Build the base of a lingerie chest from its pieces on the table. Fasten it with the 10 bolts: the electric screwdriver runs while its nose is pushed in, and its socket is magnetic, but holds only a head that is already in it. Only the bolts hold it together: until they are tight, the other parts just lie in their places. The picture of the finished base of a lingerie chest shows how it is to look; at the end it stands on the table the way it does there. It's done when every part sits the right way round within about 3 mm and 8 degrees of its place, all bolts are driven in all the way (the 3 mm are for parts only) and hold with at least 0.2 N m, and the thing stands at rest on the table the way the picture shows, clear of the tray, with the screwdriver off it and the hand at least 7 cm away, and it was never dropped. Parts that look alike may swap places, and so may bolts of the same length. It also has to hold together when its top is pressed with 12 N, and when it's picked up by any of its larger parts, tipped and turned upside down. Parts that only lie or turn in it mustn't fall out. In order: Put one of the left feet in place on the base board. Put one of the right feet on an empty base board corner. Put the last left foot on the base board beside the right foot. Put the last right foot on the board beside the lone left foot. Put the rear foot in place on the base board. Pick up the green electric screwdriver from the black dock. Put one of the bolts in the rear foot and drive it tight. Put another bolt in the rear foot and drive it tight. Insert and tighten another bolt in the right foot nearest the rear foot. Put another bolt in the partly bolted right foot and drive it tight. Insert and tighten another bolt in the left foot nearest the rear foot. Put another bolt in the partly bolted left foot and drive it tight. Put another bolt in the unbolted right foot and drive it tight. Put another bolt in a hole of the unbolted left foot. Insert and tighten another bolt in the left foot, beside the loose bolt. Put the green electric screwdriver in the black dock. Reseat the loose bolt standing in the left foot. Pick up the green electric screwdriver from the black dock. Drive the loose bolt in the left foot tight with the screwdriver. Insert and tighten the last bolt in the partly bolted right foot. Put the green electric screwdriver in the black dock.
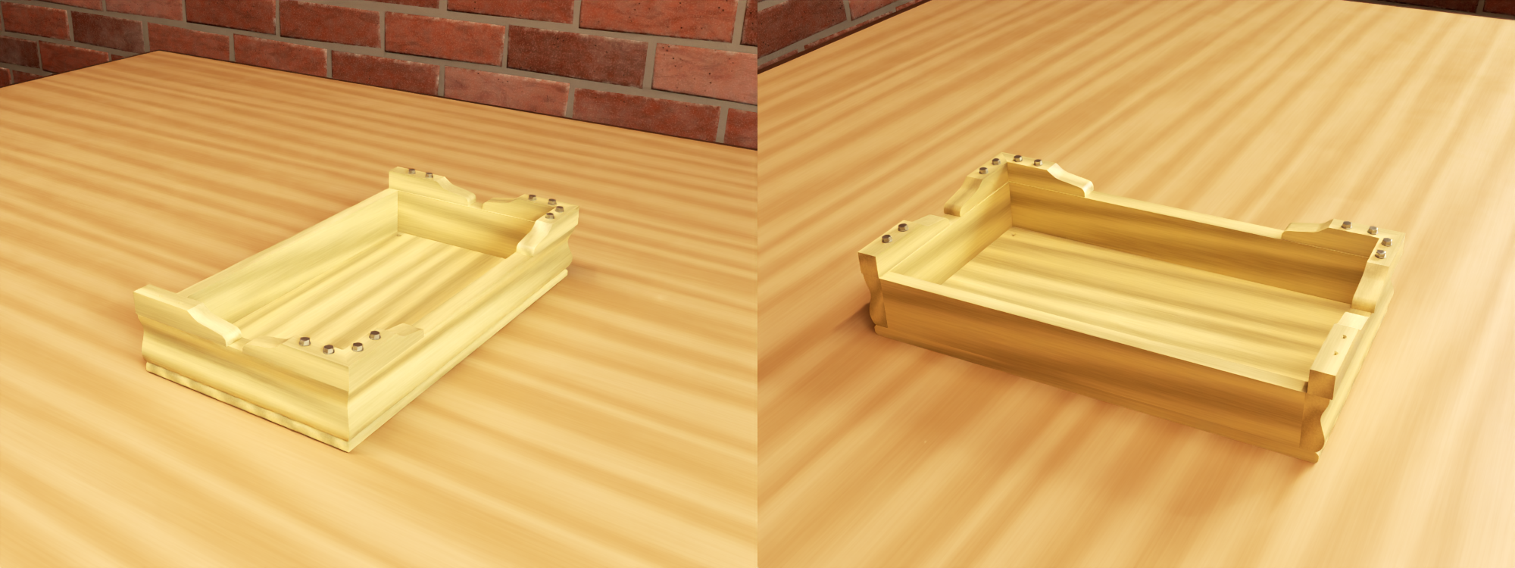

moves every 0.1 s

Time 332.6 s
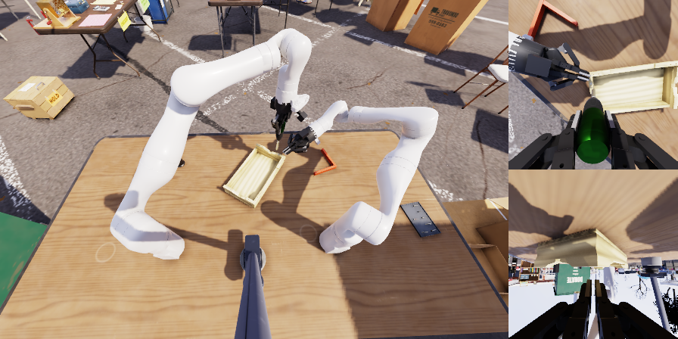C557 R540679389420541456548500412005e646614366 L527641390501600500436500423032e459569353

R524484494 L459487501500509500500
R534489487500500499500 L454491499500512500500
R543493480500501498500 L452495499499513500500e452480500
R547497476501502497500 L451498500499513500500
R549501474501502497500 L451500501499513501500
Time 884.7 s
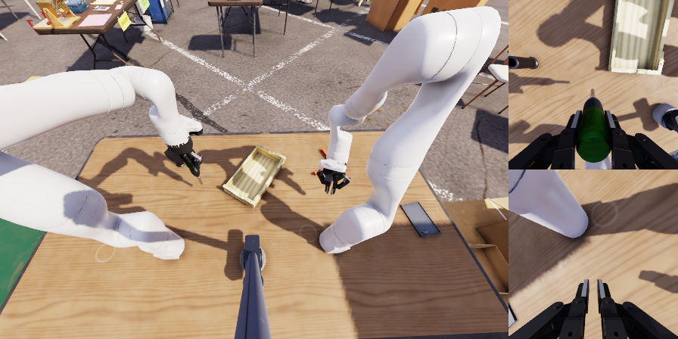C557 R580674331507591460419528551012e569534322 L442640341502600501588498452033e414527274

R549503491507512495500 L500499500
R548503489507512495500
R548504487507513496500
R548504486507513496500
R548505485507513496500
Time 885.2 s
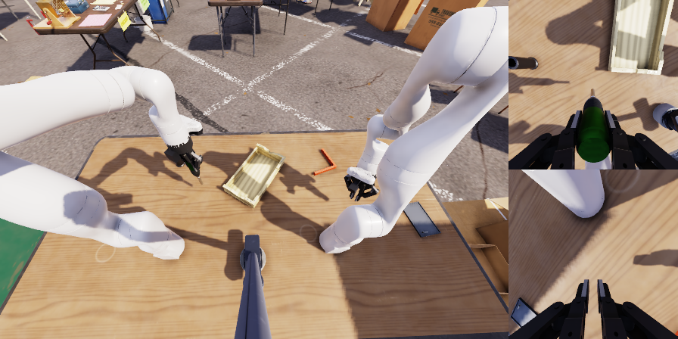C557 R608676324504596471437525573012e579531317 L442640341502600501588498452033e414527274

R547506484507513496500
R547506483507513497500
R547506483507513497500 L500499500500500501500
R547506483507513497500
R547506482506513498500
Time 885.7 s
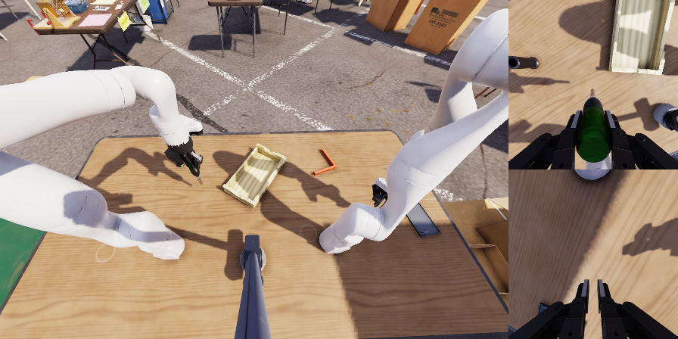C557 R632680315503598483458517589012e592532316 L442640341502600501588499452033e414527274

R548506482506514498500
R547507482506514499500
R547507482506514499500
R546506482507514499500
R546506482507513500500
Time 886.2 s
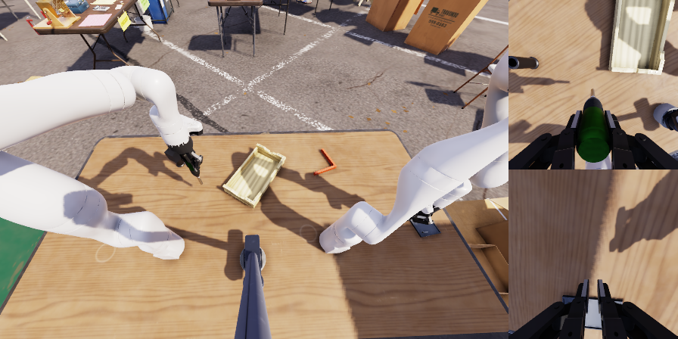C557 R654683306501600492480508598012e612536315 L442640341502600501588499452033e414527274

R546506481506512500500
R543507482505510500500
R539508485504508500500
R533509488503505500500
R528510490501503500500
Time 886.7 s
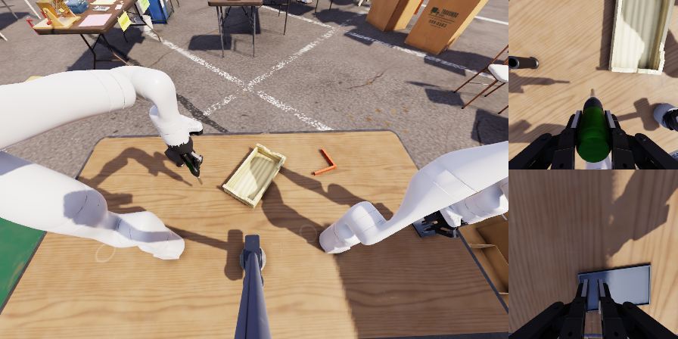C557 R677687297499600500497500600012e631543309 L442640341502600501588499452033e414527274

R521510492
R515510494
R508509496
R504509499
R502507500501500499500
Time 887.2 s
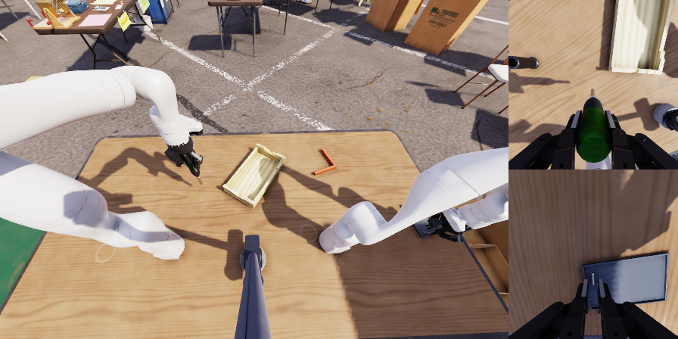C557 R683692295499600500497500600012e639548308 L442640341502600501588499452033e414527274

R500506500
R499504499
R500502501500500500500
R500501500
hold
R500501500
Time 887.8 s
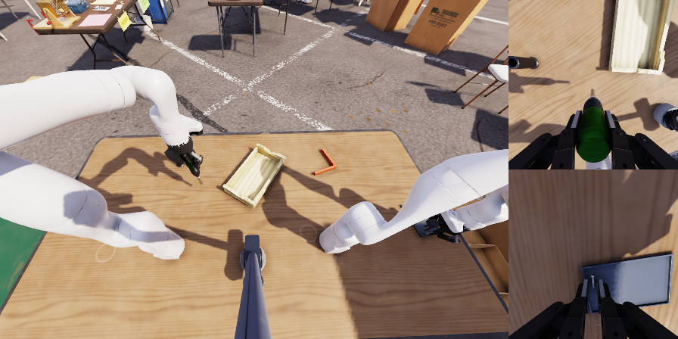C557 R683694295500600500498500600012e641549308 L442640341502600501588499452033e414527274

hold
hold
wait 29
R500502500
R500504500
R499506500
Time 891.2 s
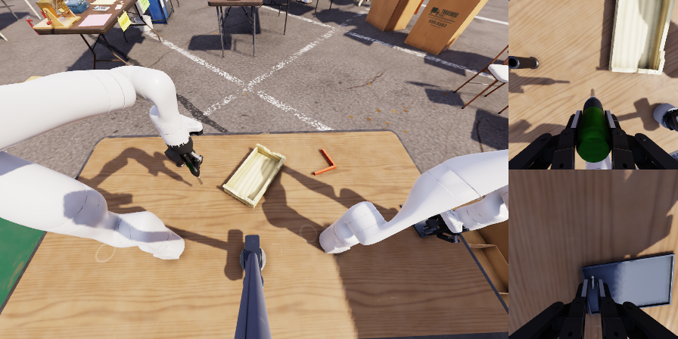C557 R683695295500600500497500600012e641549308 L442640341502600501588499452033e414527274

R499506500
R499506500500499500500
R500505500
R500504500
R499503500
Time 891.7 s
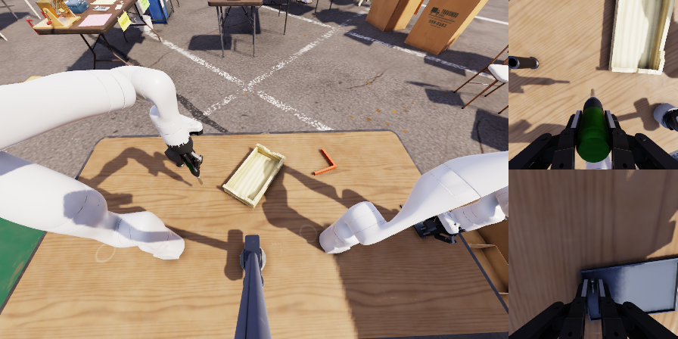C557 R682697295500600500496500600012e643551308 L442640341502600501588499452033e414527274

R500502502500504500500
R501501505500509500500
R501501507500510500500
R501501507500509500500
R501500505500507500500
